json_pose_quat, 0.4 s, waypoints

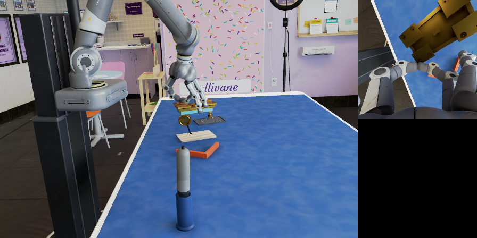R 417 94 184, -20 17 -96, 96 -14 -23, 0, tips 0 -11 157, 30 105 171, 0 9 159, -30 105 170. Base. Camera 780 -1210 504, -26 92 -28, 96 26 -6
{"arm": {"position": [0.417, 0.094, 0.184], "rotation": [0.133, -0.755, -0.641, 0.021], "gripper": 0.000, "thumb": [0.000, -0.011, 0.157], "index": [0.030, 0.105, 0.171], "middle": [0.000, 0.009, 0.159], "ring": [-0.030, 0.105, 0.170]}, "base": [0.000, 0.000, 0.000]}

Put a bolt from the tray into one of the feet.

{"arm": {"position": [0.417, 0.096, 0.175], "thumb": [0.000, -0.009, 0.156], "middle": [0.000, 0.006, 0.158]}}
